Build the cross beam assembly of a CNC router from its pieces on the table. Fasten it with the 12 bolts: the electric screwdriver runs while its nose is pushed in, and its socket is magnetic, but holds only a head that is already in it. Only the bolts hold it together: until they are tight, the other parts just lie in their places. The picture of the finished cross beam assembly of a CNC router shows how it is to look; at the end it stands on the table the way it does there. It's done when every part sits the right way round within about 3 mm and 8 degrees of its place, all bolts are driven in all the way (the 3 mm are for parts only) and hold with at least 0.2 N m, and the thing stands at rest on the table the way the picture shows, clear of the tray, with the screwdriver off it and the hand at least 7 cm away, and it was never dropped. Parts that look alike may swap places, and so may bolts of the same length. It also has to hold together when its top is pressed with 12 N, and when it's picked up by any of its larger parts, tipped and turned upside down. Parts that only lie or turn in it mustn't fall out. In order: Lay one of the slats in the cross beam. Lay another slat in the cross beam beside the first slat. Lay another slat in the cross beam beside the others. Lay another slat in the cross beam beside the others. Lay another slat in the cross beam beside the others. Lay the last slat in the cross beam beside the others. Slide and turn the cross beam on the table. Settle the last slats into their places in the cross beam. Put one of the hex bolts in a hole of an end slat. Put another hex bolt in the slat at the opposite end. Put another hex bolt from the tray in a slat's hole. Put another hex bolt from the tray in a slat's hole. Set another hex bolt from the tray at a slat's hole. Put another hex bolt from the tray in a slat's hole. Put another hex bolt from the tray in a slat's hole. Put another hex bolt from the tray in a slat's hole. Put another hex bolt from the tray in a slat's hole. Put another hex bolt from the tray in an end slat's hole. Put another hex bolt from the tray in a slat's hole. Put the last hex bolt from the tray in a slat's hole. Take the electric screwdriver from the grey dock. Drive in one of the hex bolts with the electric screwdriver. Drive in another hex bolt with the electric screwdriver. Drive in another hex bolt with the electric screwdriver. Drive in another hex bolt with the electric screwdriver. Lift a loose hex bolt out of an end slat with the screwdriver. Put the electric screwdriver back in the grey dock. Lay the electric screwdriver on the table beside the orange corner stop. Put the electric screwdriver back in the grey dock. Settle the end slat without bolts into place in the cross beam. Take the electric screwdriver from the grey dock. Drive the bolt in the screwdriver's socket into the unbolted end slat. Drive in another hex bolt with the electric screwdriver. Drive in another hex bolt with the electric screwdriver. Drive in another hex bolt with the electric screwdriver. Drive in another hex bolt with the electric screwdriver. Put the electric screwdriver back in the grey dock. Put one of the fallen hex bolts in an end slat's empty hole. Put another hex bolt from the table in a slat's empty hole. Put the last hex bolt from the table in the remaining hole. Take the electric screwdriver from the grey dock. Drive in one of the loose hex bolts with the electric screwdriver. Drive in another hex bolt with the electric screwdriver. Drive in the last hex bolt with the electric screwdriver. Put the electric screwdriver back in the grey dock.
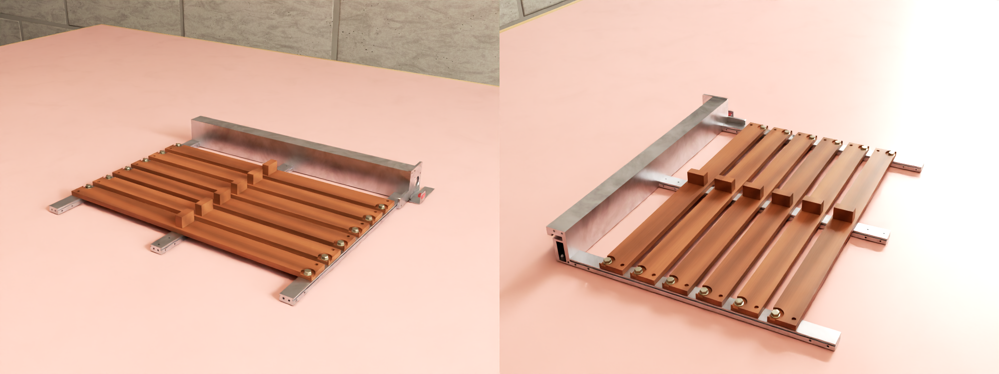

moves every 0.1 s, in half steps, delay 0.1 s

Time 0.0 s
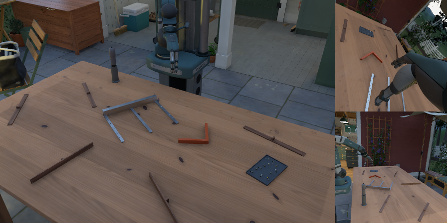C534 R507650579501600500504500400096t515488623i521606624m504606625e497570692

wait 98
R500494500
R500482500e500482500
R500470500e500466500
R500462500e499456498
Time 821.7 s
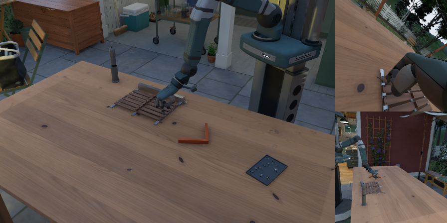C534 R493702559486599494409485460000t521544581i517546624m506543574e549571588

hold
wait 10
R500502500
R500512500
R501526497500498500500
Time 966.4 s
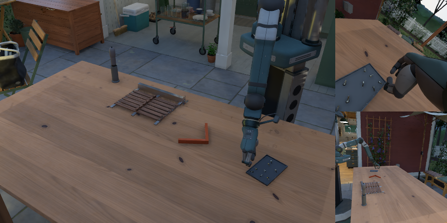C534 R577703469514598489449498414004t517533606i518561608m507543574e595576544

R531502506504496498500t497483508i497524511
R551502511507494496500t499479515i498528517
R568502516512494493500t500479516
R578504522514494492500t500484509
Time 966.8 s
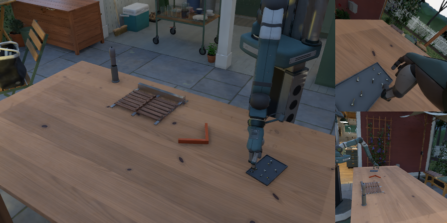C534 R586703471517598494452503412040t516512618i515591623m507543574e598575543

R580508525514492492500t500492503
R576510527509490495500t500497501
R568508529504490498500t500499500
R555510527502490499500t499499500
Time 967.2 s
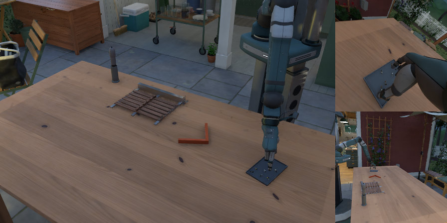C534 R602705478521598503458511410054t516500625i515594625m507543574e606572543

R544514522500492500500
R531518515500494500500
R515520508
R507516501
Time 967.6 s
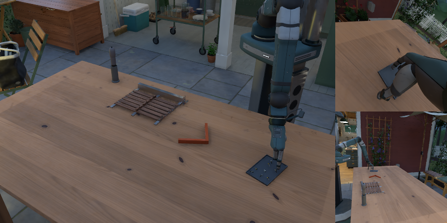C534 R610708482520598504463512408055t515499624i515594625m507543574e610572542

hold
R498500501
R496498500
R494500501500502500500
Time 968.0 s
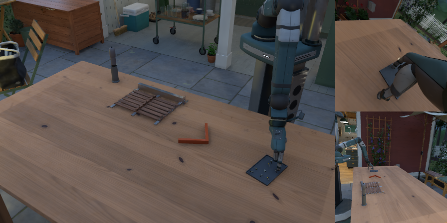C534 R610709482520598504463512408055t515499624i515594625m507543574e611574541

R494502501
R494500501
R494498501500502500500
R494498501
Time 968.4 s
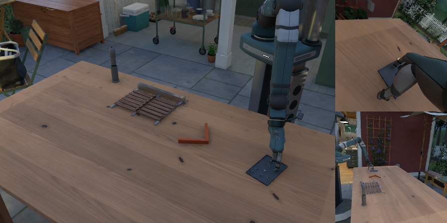C534 R609710482521598504462512408055t515499624i515594625m507543574e610574541

R493500499
hold
R496500500500502500500
R493500499
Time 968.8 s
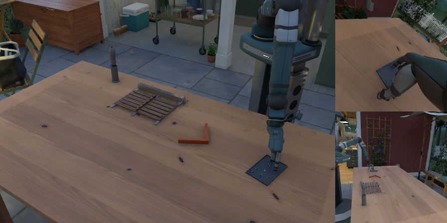C534 R608710482521598504461512409055t515499624i515594625m507543574e609574541

R493498499
R497496499
R500492500
R503486501
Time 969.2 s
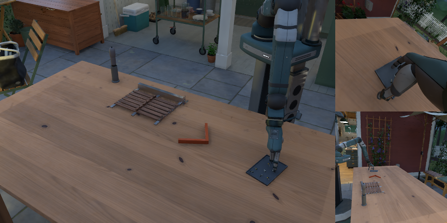C534 R607709481521598504460512409055t515499624i515594625m507543574e609574541

R503484501t500504500i500496499
R490490485495500503500t501508497i500487488
R471496468488500504500t500511489i500485483
R462500459485500506500t501513483i501489485
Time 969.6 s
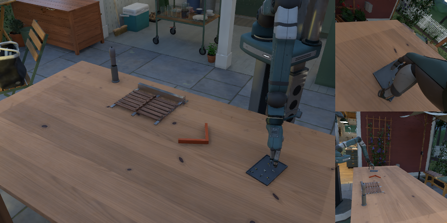C534 R605707479520598501460509409043t516505623i515583618m507543574e609572542

R461500457483500507500t500510485i501491493
R467506468489502506500t501511492i502490499
R474512478495502503500t501510497i502488500
R484510488t501511499i501490500
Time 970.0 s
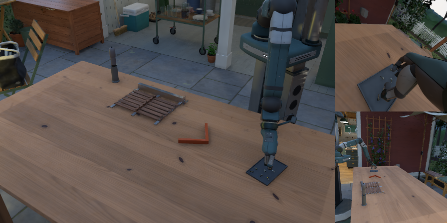C534 R598707471516598492460499408022t516520607i517570608m507543574e605577541

Rt501508500i500495500
Ri500497500
Rt500503500i500499500
Rt500497499i501496499m500500499
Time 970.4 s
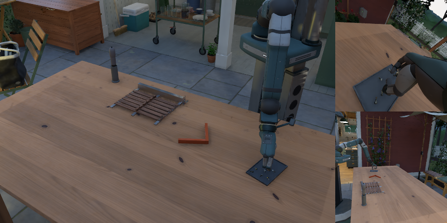C534 R597708470515598492459498409008t518530607i518562608m507543574e604578540

Rt500500498i501495498m500500497
Rt500502498i501494497
Rm500500497
Rt500503499i500498499m500500497
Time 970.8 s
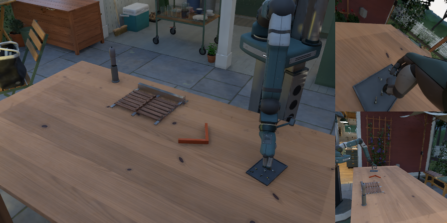C534 R597708470515598491459498409004t518531605i519557606m507543571e604578540

Rt500501502i499505503m500500502
Rt500501501m500499503
Rt500500502
Rm499500502
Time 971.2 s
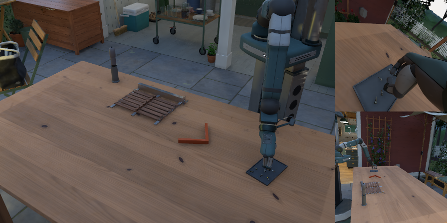C534 R597708470515598491459498409004t517533606i518560608m507543572e604578540

hold
hold
Rm500501501
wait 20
R503504501497502499500t500501500
R511512499493510492500
R519520497491514487500
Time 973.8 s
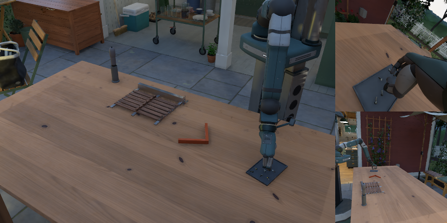C534 R597709470516598491459498409005t517533607i518561608m506544574e604579540

R519526497491514487500
R517528498493510490500
R511526499
R503520501
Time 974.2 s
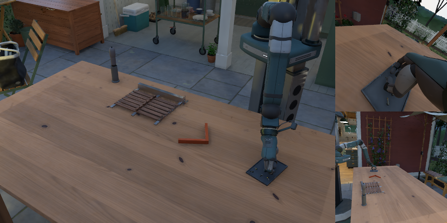C534 R601714469523596483450497413004t518533607i518561608m506544574e606584538

hold
R499506503
Rt500503500i501494499
R500504500500500500500i501494500
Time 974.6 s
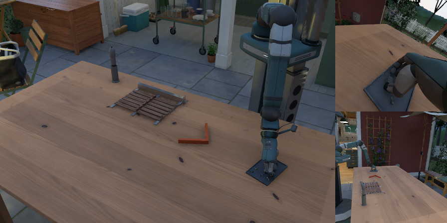C534 R601716469524596482450496414003t518534606i518561608m506544574e606586538

R500504500t499503501
Ri500495500
R498498501i500495500
Rt499502500
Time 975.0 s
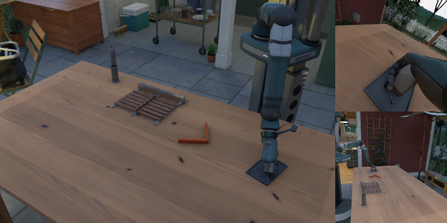C534 R601716469524596482450496414000t518537606i519555608m506544574e606586538

R500506500t500503500
Rt500504500
Rt500499500i500498499
Rt500501499i501496498m500500499
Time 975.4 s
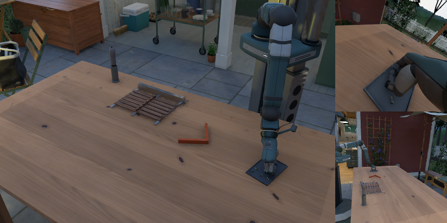C534 R601716469524596482450496414000t518539606i519552609m506544574e606586538

Rt500503498i501494496m500500497
Rt501505498i501494496m500500497
Rm500500497
Rm500500497
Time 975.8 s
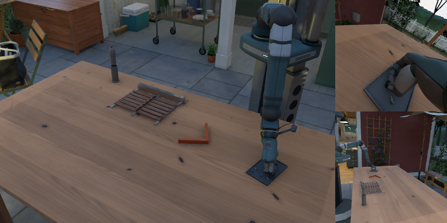C534 R601716469524596482450496414000t518539606i519551608m506544571e606586538

Rm500500497
Rm500500497
Rm500500497
Rm500500497
Rm500500497
Rm500500497
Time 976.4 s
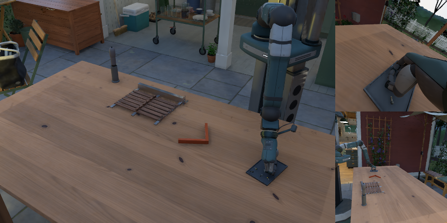C534 R601716469524596482450496414000t518539606i519551608m506544566e606586538

R500502500m500501498
R500500500m500501498
R500496500
R500490500
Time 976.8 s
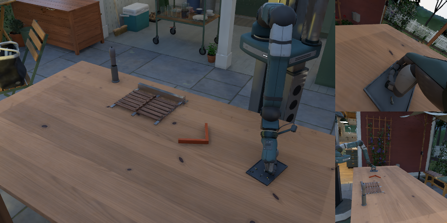C534 R601716469524596482450496414000t518539606i519551608m506545563e606586538

R498484501
R498484501
R500488500
hold
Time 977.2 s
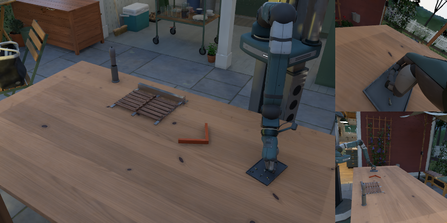C534 R601713469523596482450496414000t518539606i519551608m506545562e606584538

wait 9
Ri501495497
hold
hold
hold
R500498500
R498482501
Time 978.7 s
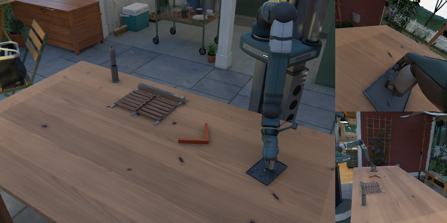C534 R601713469523596482450496414000t518539606i519551608m506545562e606583538

R496462502
R476450506500504500500
R449450514500510500500
R425466525500514500500t501505497
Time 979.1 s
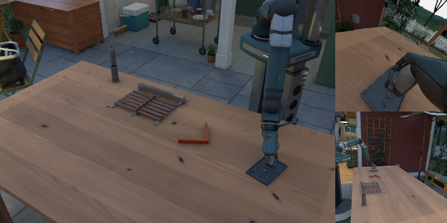C534 R599706469523596482449496414000t518538606i519551608m506545562e605577541

R411486532500518500500
R404498536503518501500
R402500537503518501500
R403500543501520502500
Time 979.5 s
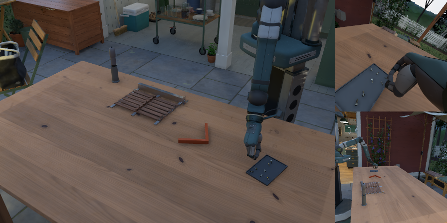C534 R581701476521596480439496421000t518538606i519551608m506545562e596572545

R404498549501520502500
R406498553501520502500
R410500556501520502500
R411500559503518501500
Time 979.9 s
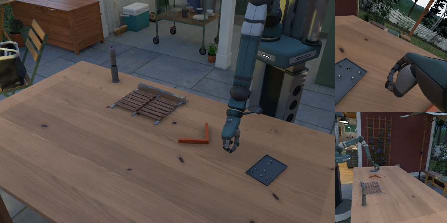C534 R561701485517596477428496431000t518538606i519551608m506545562e585571550

R411498562503520501500
R413500565501520502500
R414504569501520502500
R421504572503520501500
